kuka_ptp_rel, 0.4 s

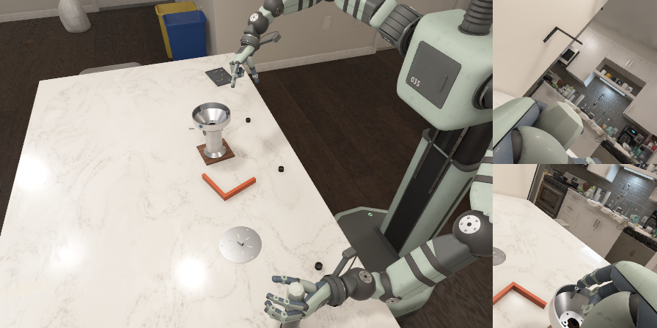R joints 126 76 47 94 30 -27 -70, 525 -335 1029, 1 45 -89, 93 32 17, 61, tips 13 -11 103, 13 89 104, 5 37 63, -8 34 55. L joints 54 38 70 51 -63 19 -6, 671 308 945, 78 -60 15, -58 -80 -17, 36, tips 14 -24 106, 17 -68 108, 4 -76 105, -10 -80 102. Torso joints 765. Base. Camera 827 592 1613, -22 -68 -70, -95 32 -1

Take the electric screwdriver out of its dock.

R: PTP_REL {A1 -0.05, A2 -0.05, A3 0.00, A4 -0.05, A5 -0.04, A6 -0.02, A7 0.02}
R: GRIP(61.2)
L: PTP_REL {A1 -0.01, A2 -0.04, A3 0.02, A4 -0.08, A5 0.04, A6 -0.02, A7 0.04}
L: GRIP(59.2)
L: SET_thumb({thumb_x -2.0, thumb_y 37.9, thumb_z 0.9})
L: SET_index({index_x 1.2, index_y -16.1, index_z -3.8})
L: SET_middle({middle_x 0.1, middle_y -2.0, middle_z -0.3})
L: SET_ring({ring_x 0.0, ring_y 4.8, ring_z 0.0})
